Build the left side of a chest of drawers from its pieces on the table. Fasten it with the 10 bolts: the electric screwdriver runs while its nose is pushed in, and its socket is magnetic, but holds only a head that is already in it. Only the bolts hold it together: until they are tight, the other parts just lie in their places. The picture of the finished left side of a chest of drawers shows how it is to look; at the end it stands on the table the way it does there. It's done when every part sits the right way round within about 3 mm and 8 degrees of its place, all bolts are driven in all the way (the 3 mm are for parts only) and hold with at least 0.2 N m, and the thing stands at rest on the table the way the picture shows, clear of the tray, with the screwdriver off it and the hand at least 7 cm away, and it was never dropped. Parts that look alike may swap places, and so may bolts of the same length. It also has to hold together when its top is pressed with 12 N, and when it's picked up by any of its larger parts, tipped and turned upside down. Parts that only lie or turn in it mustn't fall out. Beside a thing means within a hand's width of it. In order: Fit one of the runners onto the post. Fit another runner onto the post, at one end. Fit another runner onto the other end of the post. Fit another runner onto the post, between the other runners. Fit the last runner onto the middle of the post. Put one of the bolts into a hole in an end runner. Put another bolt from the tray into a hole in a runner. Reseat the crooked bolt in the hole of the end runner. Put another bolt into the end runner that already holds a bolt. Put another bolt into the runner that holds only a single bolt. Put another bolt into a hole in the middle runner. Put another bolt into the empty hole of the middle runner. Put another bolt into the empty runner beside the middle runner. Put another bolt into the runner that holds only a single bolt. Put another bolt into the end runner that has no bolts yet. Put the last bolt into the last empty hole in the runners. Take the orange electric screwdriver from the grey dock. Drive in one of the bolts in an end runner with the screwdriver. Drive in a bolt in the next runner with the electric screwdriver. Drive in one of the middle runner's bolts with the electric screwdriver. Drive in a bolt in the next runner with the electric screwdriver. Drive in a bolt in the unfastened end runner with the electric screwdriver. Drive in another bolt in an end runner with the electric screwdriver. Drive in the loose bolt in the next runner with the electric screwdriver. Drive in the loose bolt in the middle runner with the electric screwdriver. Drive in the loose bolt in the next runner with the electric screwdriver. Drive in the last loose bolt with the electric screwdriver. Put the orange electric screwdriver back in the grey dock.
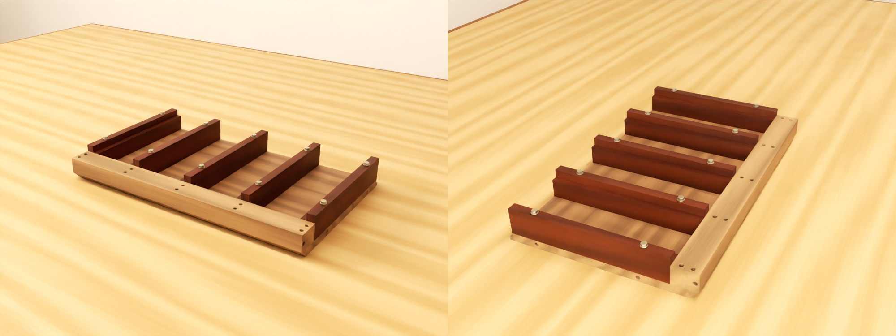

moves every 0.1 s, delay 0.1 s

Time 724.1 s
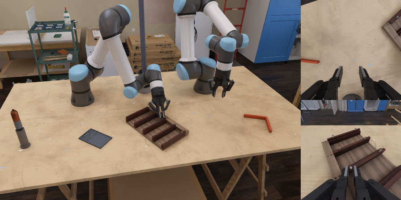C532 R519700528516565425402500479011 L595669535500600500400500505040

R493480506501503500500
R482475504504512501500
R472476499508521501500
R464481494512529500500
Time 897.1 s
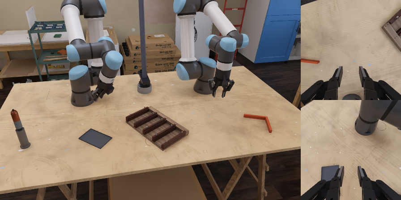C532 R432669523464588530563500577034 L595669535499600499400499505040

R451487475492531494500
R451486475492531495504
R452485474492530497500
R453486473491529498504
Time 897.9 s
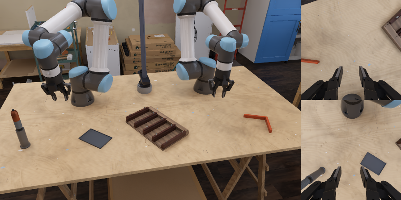C532 R391657500501598521600499499047 L595669535500600499400500505040

R452488476492525502500
R452490476492523503503
R450491476493521503500
R449492476494520503500
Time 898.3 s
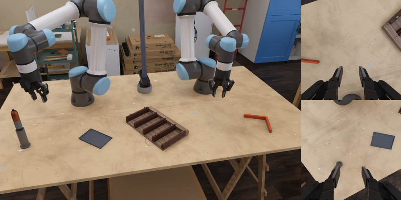C532 R370652490504600508593499463052 L595669535500600499400500505040

R451494476495518504500
R453498476496515504500
R465506482497510503500
R480512490498506502505
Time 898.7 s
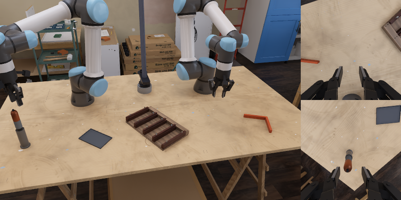C532 R350650480501600501581500441052 L595669535500600499400500505040

R491510495
R497505498
R500501500499500500496
R501500500500500500500
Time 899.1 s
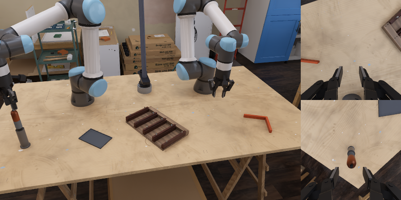C532 R346653478500600500579500438057 L595669535500600500400500505040

hold
hold
hold
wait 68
R500501500500500500497
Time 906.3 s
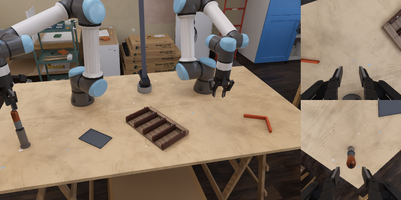C532 R346653478500600500579500438053 L595669535500600500400500505040

R500507500
R501516501500500500494
R502527502
R502534502
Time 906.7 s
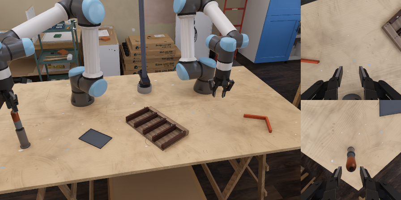C532 R347658478500600500579500438044 L595669535500600500400500505040

R501533501
R500525500
R499516499
R499509499
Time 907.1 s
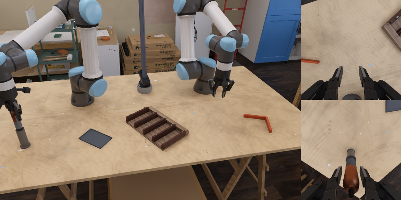C532 R347671478500600500579500438044 L595669535500600500400500505040

R500504500
R500501500
hold
R500500500500500500460
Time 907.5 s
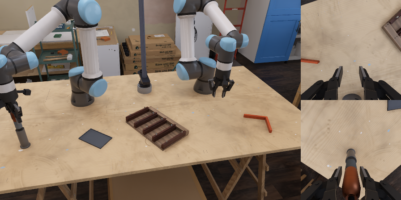C532 R347672478500600500579500438044 L595669535500600500400500505040

R500500500500500500460
R500500500500500500460
R500501500500500500490
R500500500500500500490
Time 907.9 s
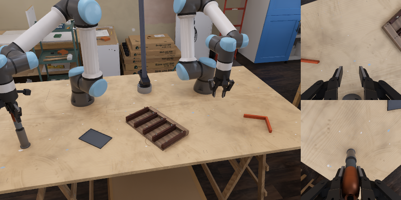C532 R347672478500600500579500438030 L595669535500600500400500505040

R500500500500500500490
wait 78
R500499500 L498500500501500500503
R500494500 L490502498501499501503
R500486499 L480505495500498502490
R500473499 L466509490500496504500
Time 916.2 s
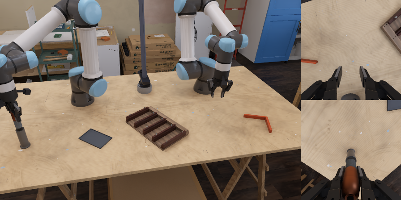C532 R347671478500600500579500438030 L592670534499600500400499504035

R500461500 L454511487500494506493
R500450500 L447513487500492508500
R502446501 L445514487499490509492
R510448505500501500500 L445513487499489511500
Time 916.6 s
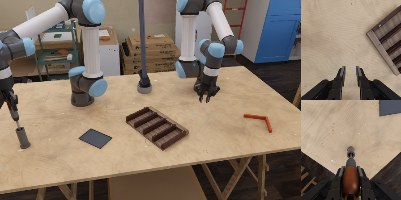C532 R347653478500600500579500438030 L573675528490600500401490494019

R519453509500503500500 L445512487498489512491
R532465513500505500500 L446513487498489511500
R543478517500507499500 L446517487497489511495
R548489521500508499500 L449521488497490511500
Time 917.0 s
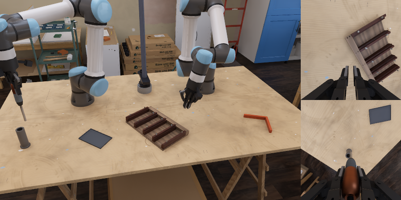C532 R358636483499600500575500434030 L549681522477597495405476478004

R549493523500509499500 L452526489497491510495
R552497523501510499500 L457534489497492509500
R554501522501510499500 L464541490497493508500
R552504521500510500500 L477541494497496505500
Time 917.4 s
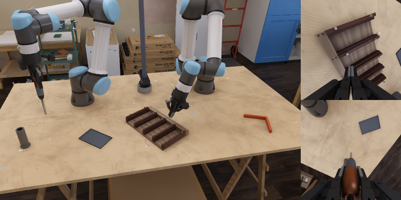C532 R379634492500600500565500424030 L529694517467594488412465467000

R551505522500511499500 L488538498498498503500
R550506522500512499500 L497526499
R551508522500512499500 L500517500
R552508522500512499500 L500509500
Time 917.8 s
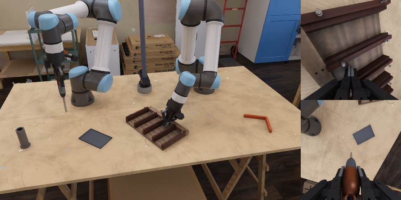C532 R401637502499600500552500414030 L524707516464592486415461466000

R552509522500512499500 L501509501
R552508522500512499500 L501508502
R551507522500512499500
R551507522500512499500
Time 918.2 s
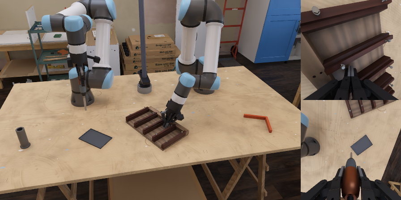C532 R423640512499600500535500406030 L524708516464592485415461466000

R552508522500511499500
R552508521500510498500
R553509521500510498500
R552511521500510499500
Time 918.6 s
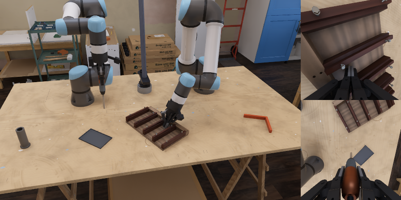C532 R445644521499600500520500402030 L524708516464592485415460466000

R551514522500509499500
R549517522500507498500
R545520520500506498500
R534524514500505499500
